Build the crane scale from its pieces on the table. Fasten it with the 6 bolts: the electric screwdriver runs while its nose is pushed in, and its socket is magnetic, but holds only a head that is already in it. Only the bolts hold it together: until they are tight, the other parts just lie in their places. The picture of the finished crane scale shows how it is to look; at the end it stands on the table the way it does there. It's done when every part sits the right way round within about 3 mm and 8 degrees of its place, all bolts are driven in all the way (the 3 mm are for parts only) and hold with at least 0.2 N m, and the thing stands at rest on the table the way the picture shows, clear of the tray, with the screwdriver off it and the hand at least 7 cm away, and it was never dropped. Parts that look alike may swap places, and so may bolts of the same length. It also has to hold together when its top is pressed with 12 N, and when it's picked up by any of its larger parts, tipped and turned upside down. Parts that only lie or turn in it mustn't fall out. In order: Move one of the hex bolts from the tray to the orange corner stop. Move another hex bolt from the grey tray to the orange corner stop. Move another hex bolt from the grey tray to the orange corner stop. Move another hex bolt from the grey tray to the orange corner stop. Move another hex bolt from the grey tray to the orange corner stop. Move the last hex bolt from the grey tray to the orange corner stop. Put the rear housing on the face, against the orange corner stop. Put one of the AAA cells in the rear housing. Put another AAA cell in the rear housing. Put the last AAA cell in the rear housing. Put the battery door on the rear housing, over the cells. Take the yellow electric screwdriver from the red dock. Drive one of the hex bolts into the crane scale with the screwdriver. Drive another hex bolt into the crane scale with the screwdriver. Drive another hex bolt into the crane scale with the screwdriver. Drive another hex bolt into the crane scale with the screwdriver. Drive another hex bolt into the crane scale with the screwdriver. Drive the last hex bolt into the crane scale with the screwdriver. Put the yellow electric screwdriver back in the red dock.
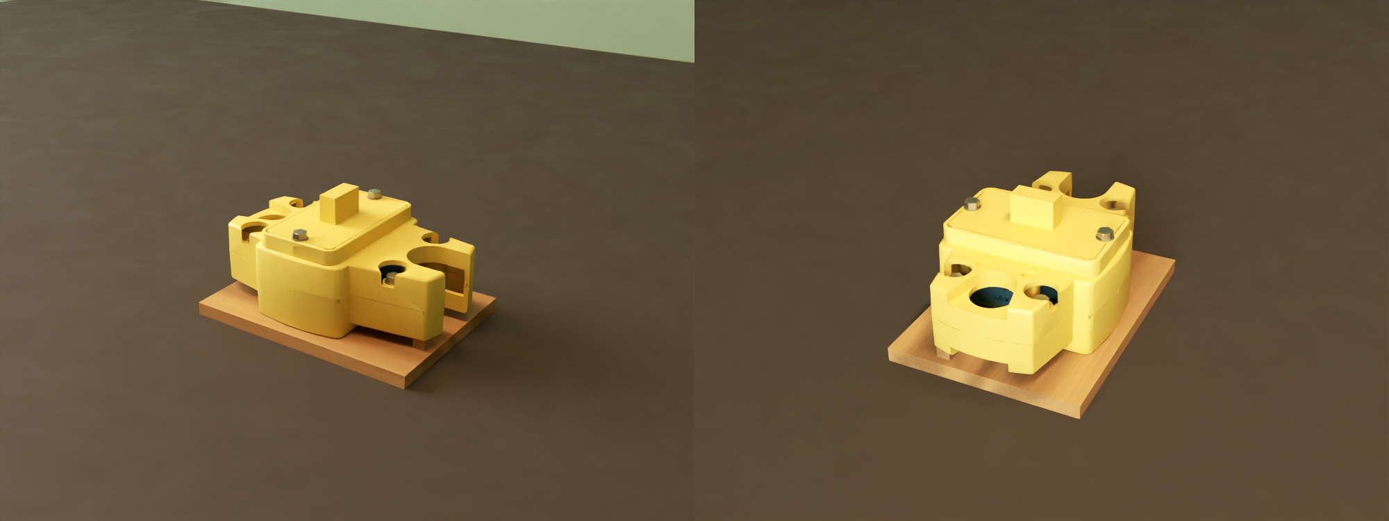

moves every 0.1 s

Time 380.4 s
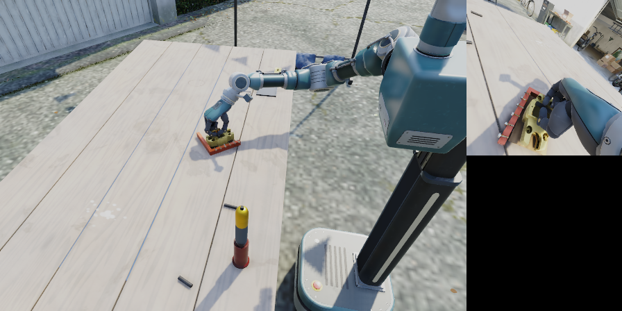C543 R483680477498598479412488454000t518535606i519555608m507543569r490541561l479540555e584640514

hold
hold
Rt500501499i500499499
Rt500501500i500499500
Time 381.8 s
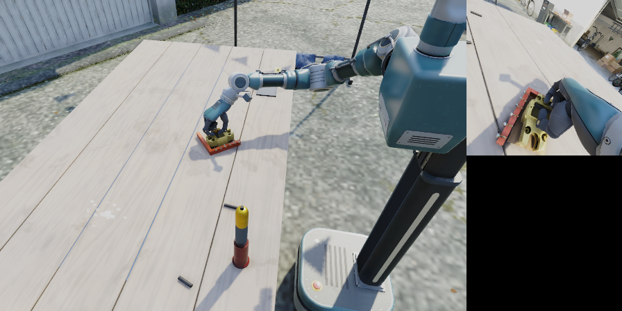C543 R482680478498598479412489454006t518531606i518562608m507543571r490540563l478539557e584639513

R502495499502500500500t499493501i499505500m500500501r500500501l501500501
R504490501504500499500t499490501i499511500m500500502r500500502
R508487503507500498500t498487502i498515500l500500502
R513488505510500496500t497486508i498517508r500500502l500500501
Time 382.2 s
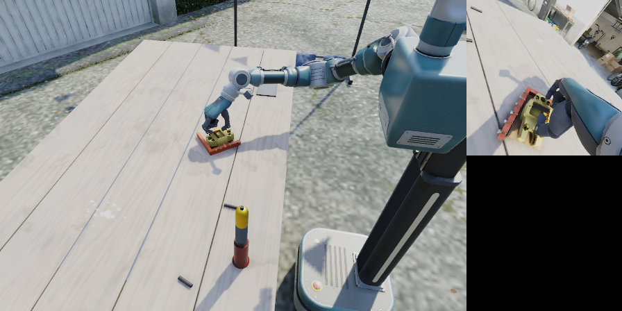C543 R484677479500599485412493453024t516520608i516575608m507543573r490540565l479539559e584638515

R516490506512499494500t497486512i498515513m499500501
R517491507513499494500
R514492507512499495500t500495505m500500501
R511494504509500496500t499499501
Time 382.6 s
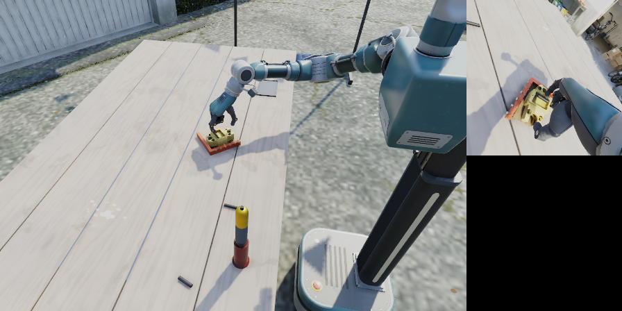C543 R490674483508600502412508453043t514508619i515587621m506543574r490540566l479539559e585633519

R507496502506500498500t500499501
Rt501499501
hold
Rt501499500
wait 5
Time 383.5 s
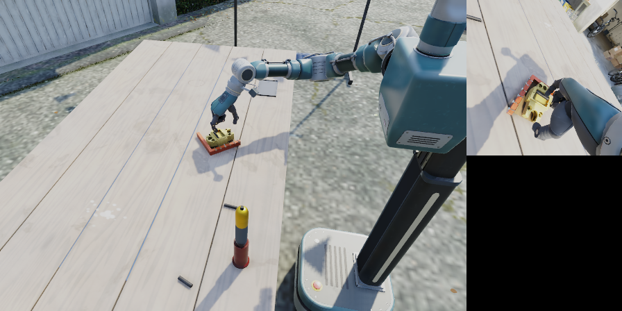C543 R492673483509599506412510453044t515506620i515587621m506543574r490540566l479539559e585632519

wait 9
R500501499500500499500
R500504498500499499500
R500506498
R501506499
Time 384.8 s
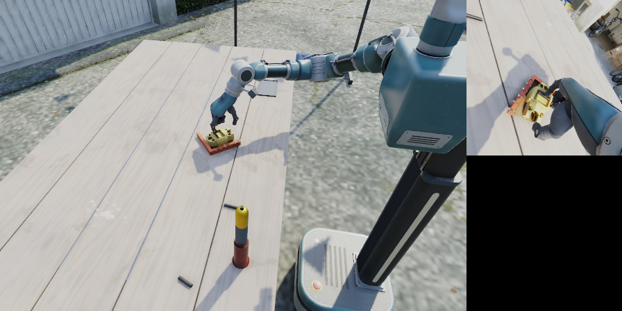C543 R491675483510599506413511452044t515506620i515587621m506543574r490540566l479539559e584633519

R501505499
R501504499
hold
R501501499
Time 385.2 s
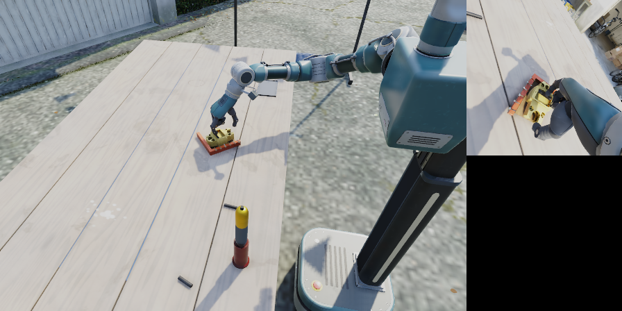C543 R491676483509599505413511452044t515506620i515587621m506543574r490540566l479539559e584633519

hold
hold
Ri501501500
hold
R501499499
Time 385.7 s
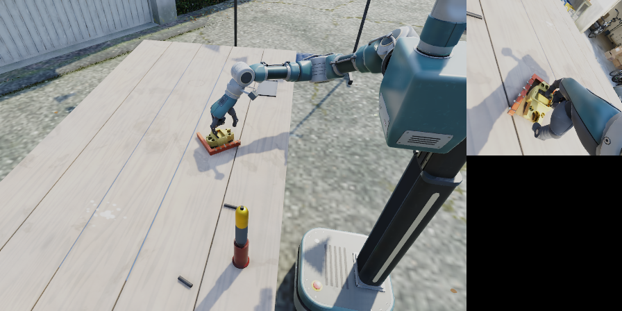C543 R491676483509599505413511452044t515506620i515587621m506543574r490540566l479539559e584633519

R500497499
R500492499
R500488499
R502486499
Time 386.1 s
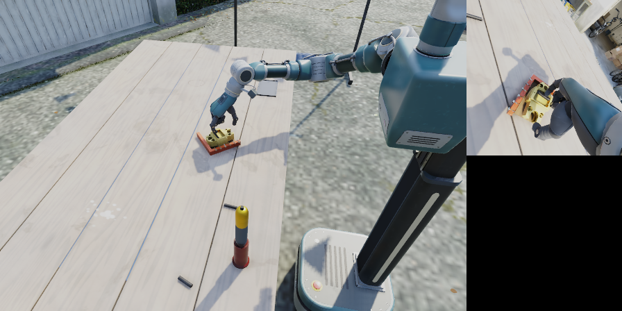C543 R491674483510599506413511452044t515506620i516588621m506543574r490540566l479539559e584633519

R502486499
R501488499i499500500
R500491499
hold
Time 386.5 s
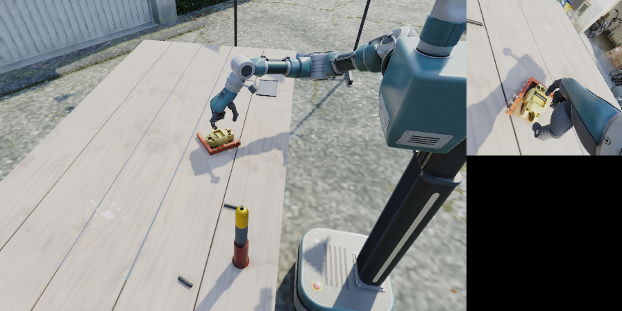C543 R491669483510599506413511452044t515506620i515588621m506543574r490540566l479539559e583631520

hold
hold
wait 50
R501499496t500503495i500495493
R500498490502499502500t501510487i501490487
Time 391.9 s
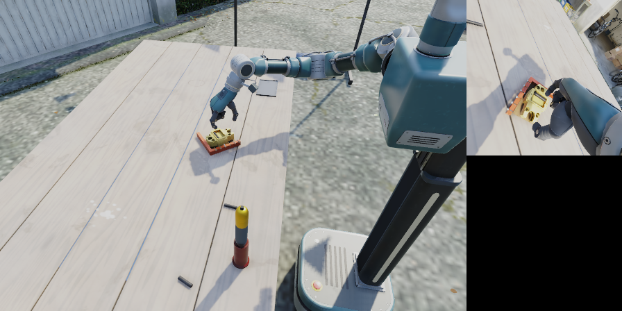C543 R491669483510599506413511452042t515507619i515586619m506543574r490540566l479539559e583631520

R499497481504498504500t501512487i502489488
R498496469506498507500t501511491i502490493
R497495458508497509500t501509497i501490499
R495496449509496511500t501511499i501490500
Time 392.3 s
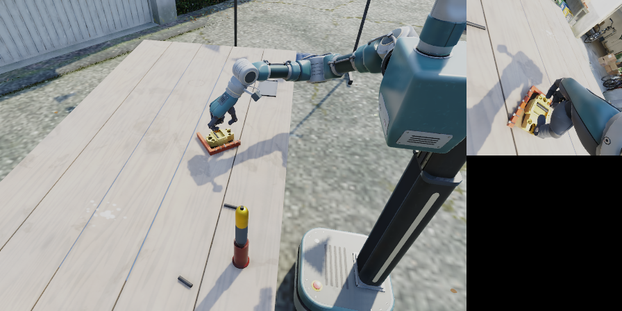C543 R490668472501599513414508450022t516521606i517572608m506543574r490540566l479539559e581633517

R493497446510496512500t500502499i500498499m500500499
R494499445510496512500t501506498i501494497m500500497r500500497l500500498
R495499445510496512500t501510496i502490495
R496500446510495512500t501513495i502487494m500500497r500500497l501500497
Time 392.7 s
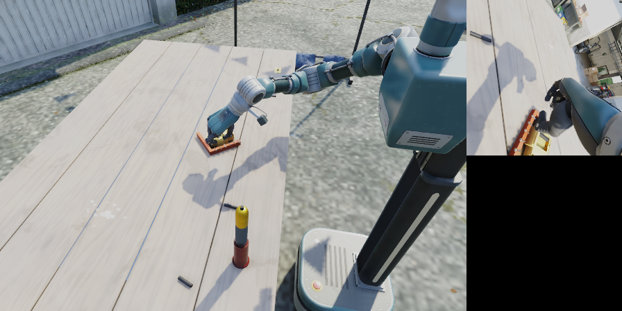C543 R487667452484595526416501446008t517530605i518563605m507543572r490540564l478539558e573639506

R496500445510495513500t501512496i502489496m500500497r500500497l501501498
R495501445510495513500t501507498i501494499m500500497r500500497l501501498
R494503445509496513500t500491505i498509505m500500502r500500502l500499503
R493507448509496512500i498511506m500500502r500500505l500498503e485509464
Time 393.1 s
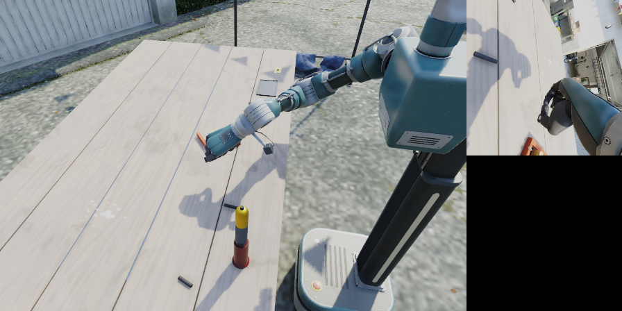C543 R483668430466587537420494441000t518539602i519555603m507543569r490540562l479540556e567644492

R494513451508496512500
R496521457507496511500m500500502r500500502l500500502
R498527463506497509500m500500503
R499528473504498507500
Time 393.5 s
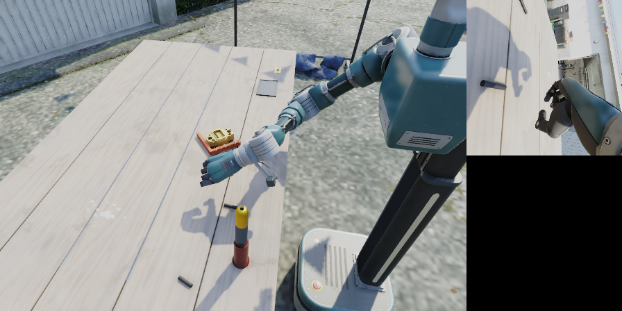C543 R481675413452576543424489436009t518529606i518564608m507543573r490540566l479539559e564648479

R499524482503498505500
R500517491
R500509497
R501504500
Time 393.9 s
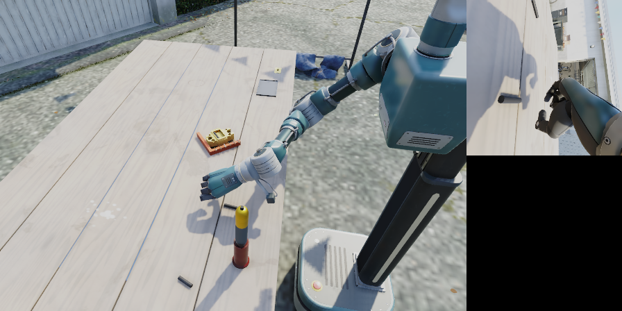C543 R480682408448573545426488434010t518529606i518564608m507543574r490540566l479539560e565651474

hold
hold
hold
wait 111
Re493493503
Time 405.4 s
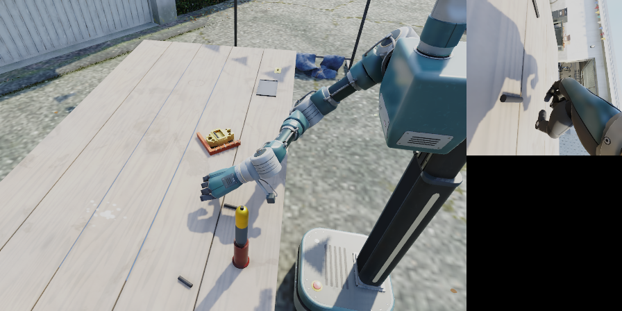C543 R480682409448573544426488434010t518529606i518564608m507543574r490540566l479539560e566651474

R501500498e482481509
Re474470513
Re471465512
Re471463509
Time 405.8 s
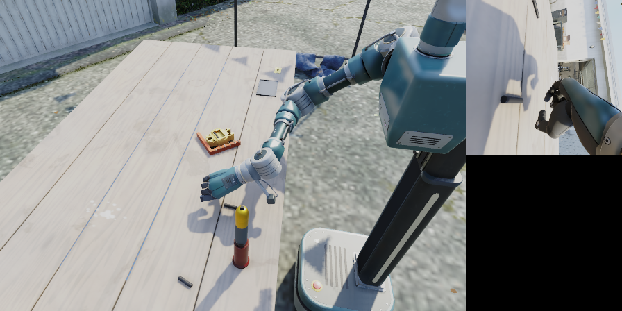C543 R480682408448573545426487434010t518529606i518564608m507543574r490540566l479539560e557641478

Re472462506
Re474461502
Re475460498
Re476458494
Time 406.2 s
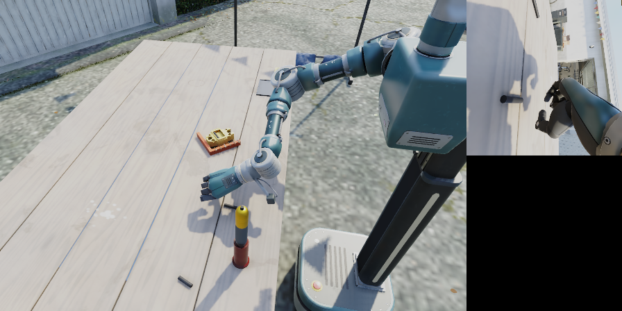C543 R480682408448573545426487434010t518529606i518564608m507543574r490540566l479539560e547626480

Re478458490
Re480458487
Re482458483
R500498500e487466485
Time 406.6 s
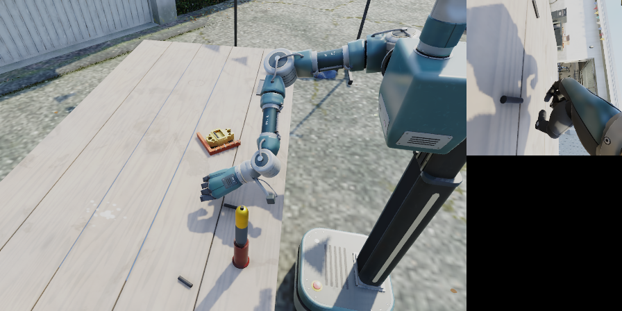C543 R480682408448573544426487434010t518529606i518564608m507543574r490540566l479539560e538609475

R500494500
R500490500500501499500
R501485500
R501481501499504499500
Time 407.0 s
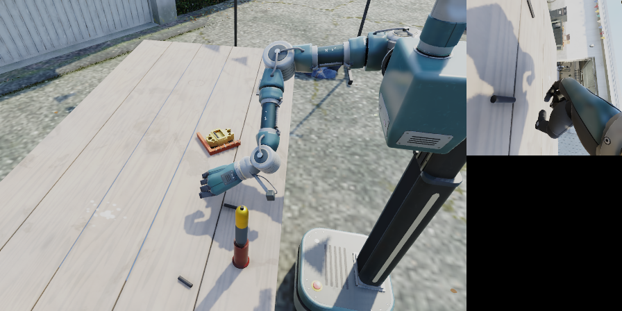C543 R480678409449573545425487435010t518529606i518564608m507543574r490540566l479539560e537603474

R501481503499508499500
R501483505498512498500
R502485508498516497500
R503486509497519497500
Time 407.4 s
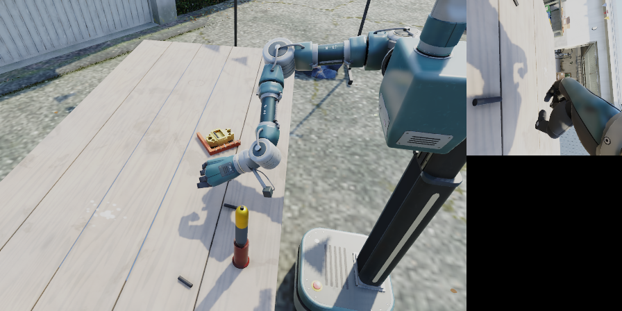C543 R481671412460577551414488450010t518529606i518564608m507543574r490540566l479539560e536601474

R503487509497520497500
R502487509497519498500
R501487509497519498500
R501488509496519498500e498499493
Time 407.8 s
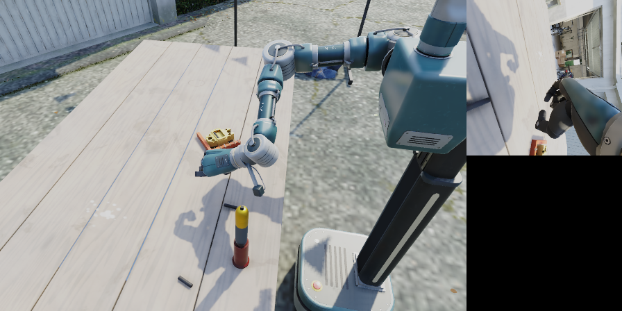C543 R482666416477580555404489476010t518529606i518564608m507543574r490540566l479539560e536601472

R502492509496520498500
R502495510496520499500
R502498510496520499500
R502499511496519499500
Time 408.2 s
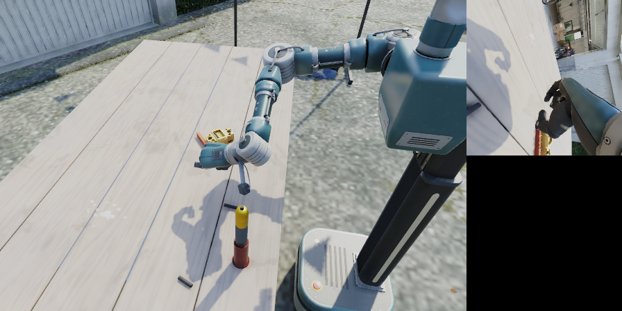C543 R483665420494584554401491504010t518529606i518564608m507543574r490540566l479539560e536603470

R502499511496519500500
R503499512496519500500
R502499512496519500500e501504497
R501498512495519500500
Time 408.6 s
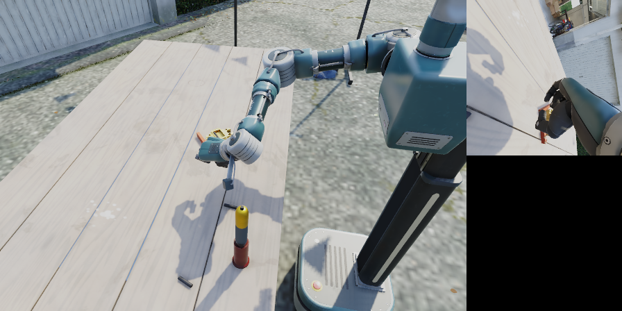C543 R484665425508587548405492530010t518529606i518564608m507543574r490540566l479539560e536605469

R501499511495520501500
R503501512496520501500
R503500512496519501500
R504500511496519502500
